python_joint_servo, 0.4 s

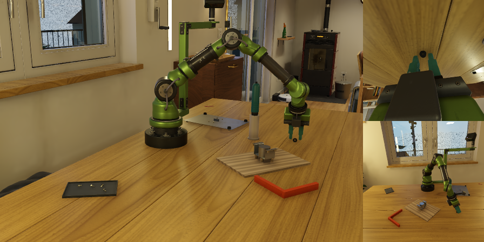R joints -28 48 -14 84 27 63 56, 459 247 786, -6 40 -91, -99 -14 0, 26. Camera 716 -1305 1244, -43 87 -26, 90 45 1
arm.servo_j([-0.491, 0.833, -0.246, 1.465, 0.468, 1.091, 0.972])
arm.gripper.move(0.026)

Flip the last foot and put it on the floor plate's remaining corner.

arm.servo_j([-0.711, 0.875, -0.416, 1.384, 0.240, 1.127, 1.238])
